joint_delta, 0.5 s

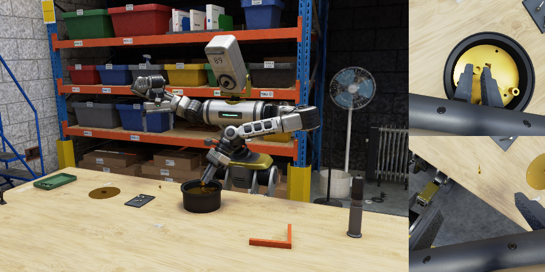R joints 148 62 -121 120 -58 97 3, 329 -260 282, -1 0 -100, 76 -65 -1, 110. L joints 100 36 -106 116 -112 50 46, 457 28 122, 40 -40 -82, -70 -71 0, 14. Torso joints 326. Base. Camera 1634 596 602, -88 -42 -23, -43 90 -3

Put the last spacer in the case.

R500500500501500499500500 L447381494384512442415486
